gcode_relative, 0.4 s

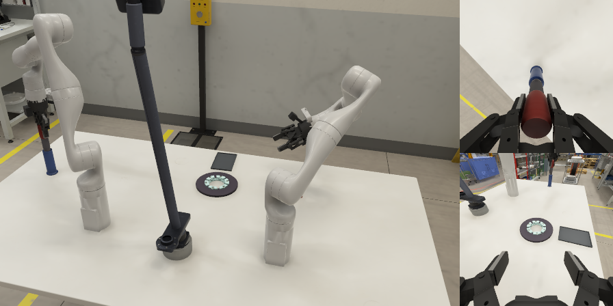R 501 -259 192, -30 83 -47, 94 34 0, 85. L 321 694 204, -1 1 -100, -57 -82 0, 35. Camera -1001 -411 991, 85 20 -49, 24 -97 2

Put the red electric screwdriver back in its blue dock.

T2 G91 G1 X0.3 Y0.0 Z4.0 A0.0 B0.0 C0.0 S56.4
